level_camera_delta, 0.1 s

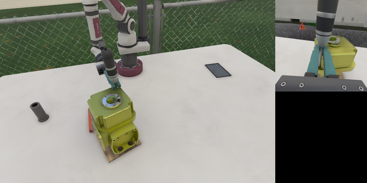R -94 354 450, 41 15 -90, -91 6 -40, 10. Camera 561, -2 65 76, 100 4 0

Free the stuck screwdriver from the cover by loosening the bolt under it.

R499500498499490501490
